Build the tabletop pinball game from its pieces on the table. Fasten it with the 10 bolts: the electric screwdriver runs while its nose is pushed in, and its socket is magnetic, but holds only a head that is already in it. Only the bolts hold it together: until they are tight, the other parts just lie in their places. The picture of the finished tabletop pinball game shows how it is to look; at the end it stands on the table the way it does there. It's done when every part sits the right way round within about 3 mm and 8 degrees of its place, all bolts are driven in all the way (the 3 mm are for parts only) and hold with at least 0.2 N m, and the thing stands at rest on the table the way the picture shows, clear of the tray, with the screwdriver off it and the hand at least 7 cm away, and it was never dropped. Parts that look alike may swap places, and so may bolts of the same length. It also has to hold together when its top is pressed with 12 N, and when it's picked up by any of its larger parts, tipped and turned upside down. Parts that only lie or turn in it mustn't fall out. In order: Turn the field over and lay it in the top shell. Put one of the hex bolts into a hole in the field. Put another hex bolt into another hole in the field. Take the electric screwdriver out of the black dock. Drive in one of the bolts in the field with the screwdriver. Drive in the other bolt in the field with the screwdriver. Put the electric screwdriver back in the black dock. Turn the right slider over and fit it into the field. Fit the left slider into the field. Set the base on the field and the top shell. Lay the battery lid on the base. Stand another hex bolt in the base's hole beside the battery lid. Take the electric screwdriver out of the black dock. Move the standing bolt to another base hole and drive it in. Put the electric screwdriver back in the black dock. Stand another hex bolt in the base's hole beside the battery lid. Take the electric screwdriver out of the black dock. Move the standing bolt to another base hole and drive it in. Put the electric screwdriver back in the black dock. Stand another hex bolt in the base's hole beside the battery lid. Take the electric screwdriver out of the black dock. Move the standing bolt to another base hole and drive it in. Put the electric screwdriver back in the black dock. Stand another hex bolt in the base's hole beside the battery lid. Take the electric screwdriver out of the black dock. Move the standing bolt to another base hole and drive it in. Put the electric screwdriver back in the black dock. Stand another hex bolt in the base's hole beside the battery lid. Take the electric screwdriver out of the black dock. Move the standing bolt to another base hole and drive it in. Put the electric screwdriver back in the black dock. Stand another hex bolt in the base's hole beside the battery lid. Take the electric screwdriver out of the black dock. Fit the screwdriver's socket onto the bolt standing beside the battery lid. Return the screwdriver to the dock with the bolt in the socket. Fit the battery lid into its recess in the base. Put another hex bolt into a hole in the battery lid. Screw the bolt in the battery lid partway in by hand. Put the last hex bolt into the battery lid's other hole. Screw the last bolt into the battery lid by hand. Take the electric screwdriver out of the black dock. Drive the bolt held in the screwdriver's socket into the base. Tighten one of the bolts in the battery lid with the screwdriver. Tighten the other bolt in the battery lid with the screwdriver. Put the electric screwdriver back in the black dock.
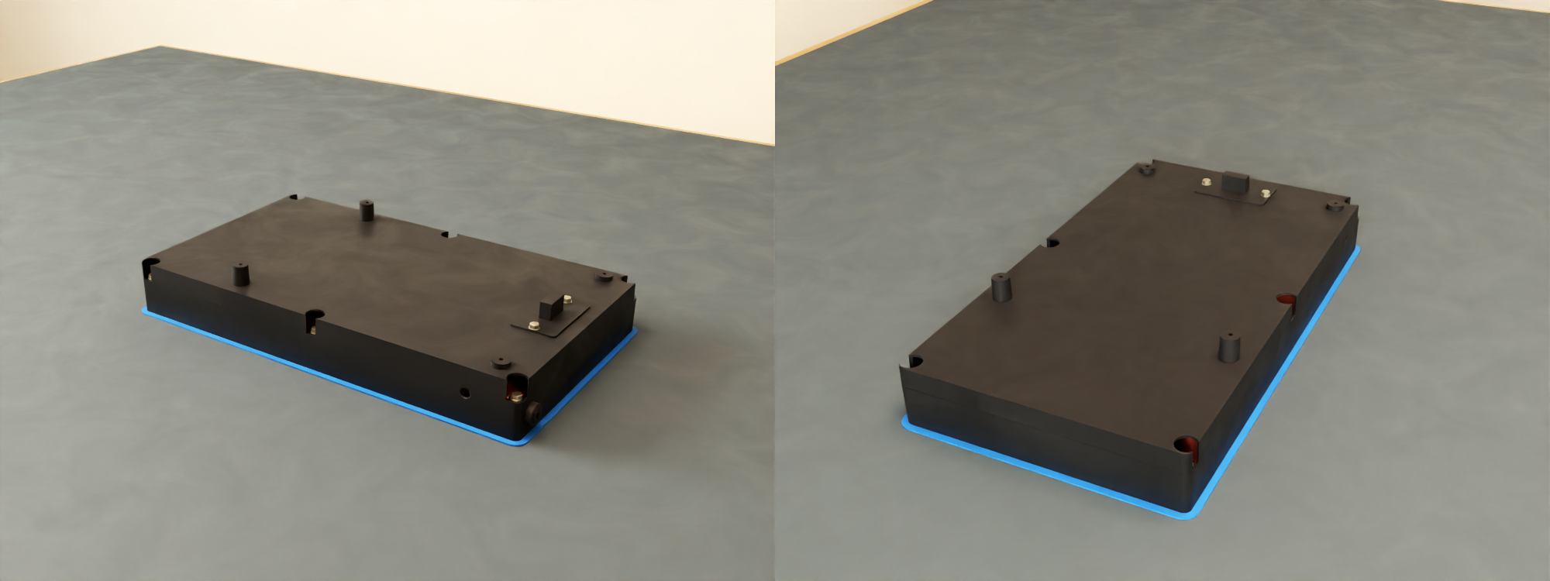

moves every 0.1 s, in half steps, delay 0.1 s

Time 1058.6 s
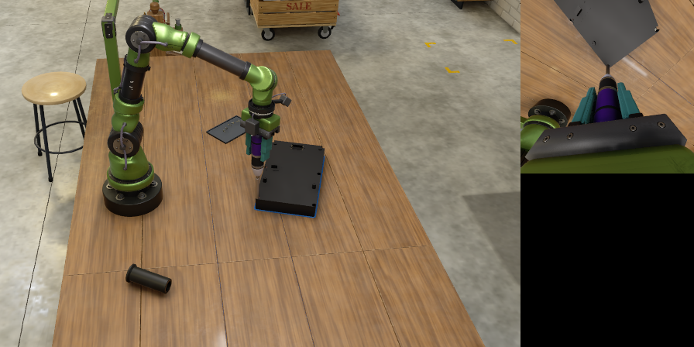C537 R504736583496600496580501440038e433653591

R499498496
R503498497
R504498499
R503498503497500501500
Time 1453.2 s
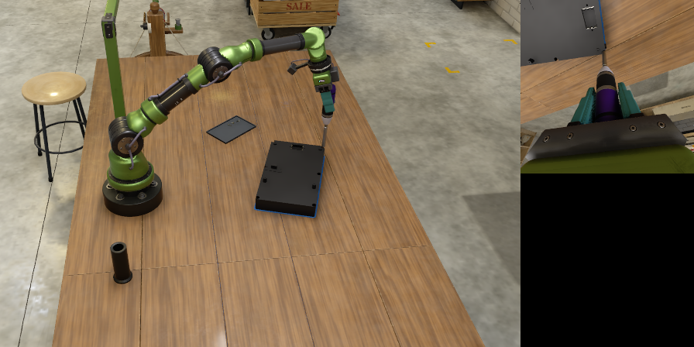C537 R560735647530595497512500599039e474683612

R502502501
hold
R499498502
R496498501
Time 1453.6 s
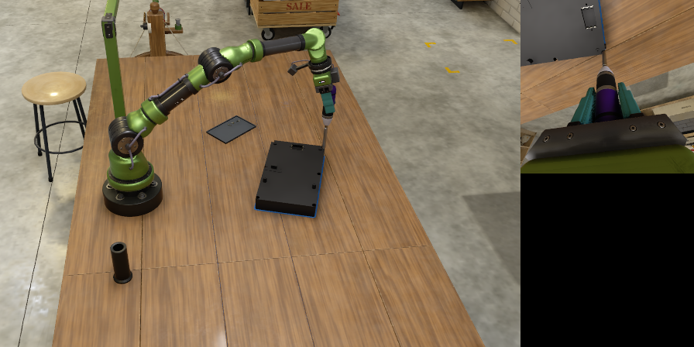C537 R560736647530595497512500599039e475684612

R494498498
hold
R499498496
R504498495
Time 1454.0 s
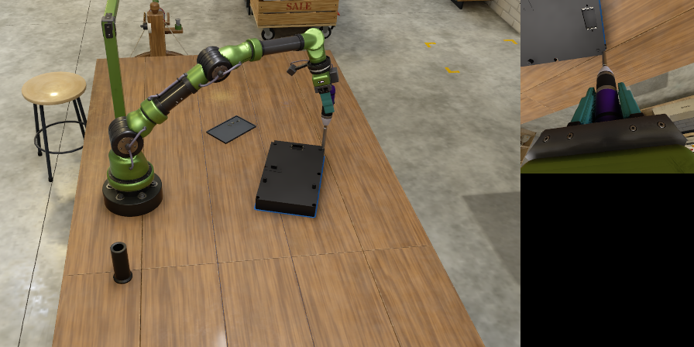C537 R560736647530595497512500599039e474682612

R506498496497500501500
R504498499
R503498505
R499498504
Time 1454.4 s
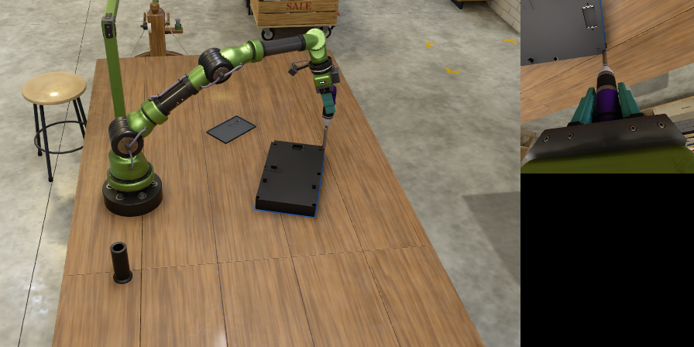C537 R561736647529596497512500599039e475684612

R496498505
R493498502
R492498498
R496498492502500501500
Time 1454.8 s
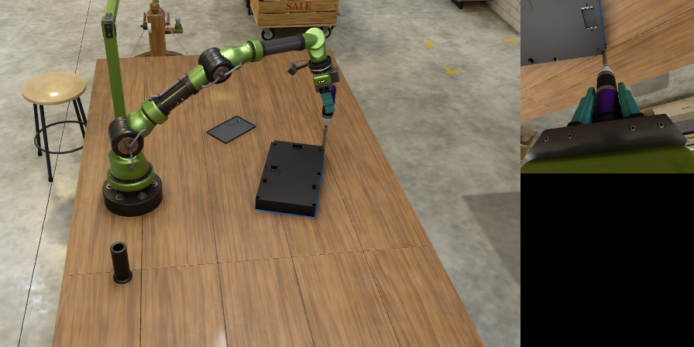C537 R560736648530595496512501599039e475684613

R501498492
R503498497
R506498500
R504498501
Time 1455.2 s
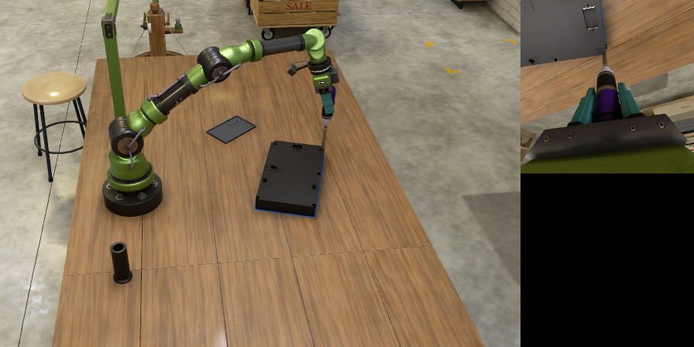C537 R560735647529596497512499599039e474683612

R499498504498500499500
R496500505
R494500504
R496498499
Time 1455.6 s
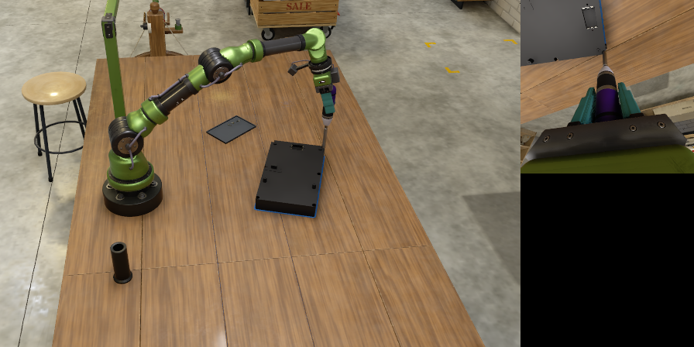C537 R560736647529596496512500599039e475684613

R497498497
R499500496
R501500496
R503500497
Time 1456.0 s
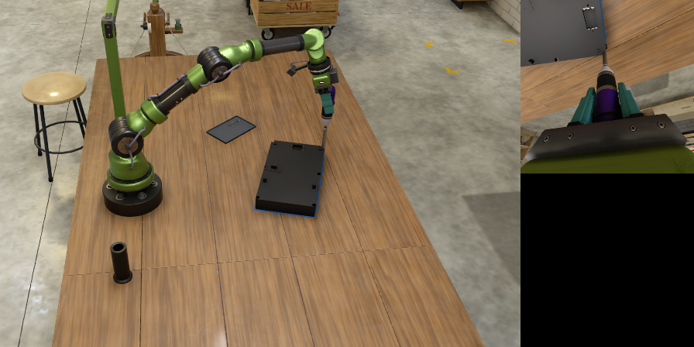C537 R560736647530595496512500599039e474683612

R504500499
R502500501
R499500504
hold
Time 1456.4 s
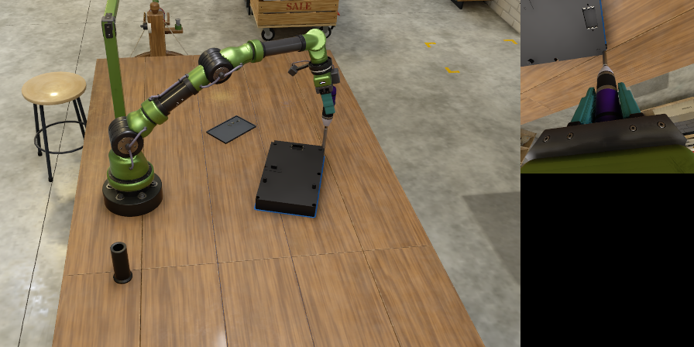C537 R560736647529596497512500599039e475684612

R498500499
hold
hold
R500502500
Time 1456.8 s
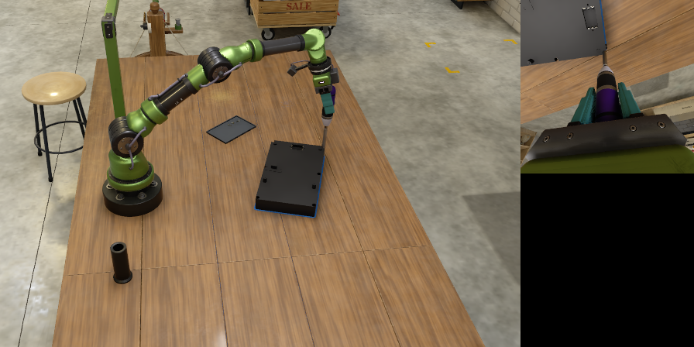C537 R560736647530595496512500599039e474683612

hold
hold
hold
hold
hold
hold
hold
R500500500
R500498500
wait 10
R501496498
R499496496
R499496496
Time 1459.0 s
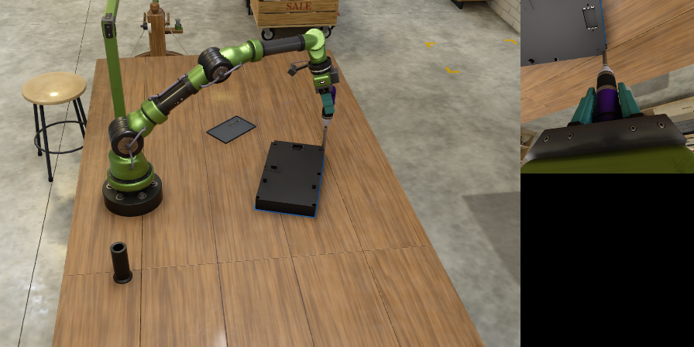C537 R560736647529596496512500599039e475683612

hold
R499500497e502500492
R499504497
hold
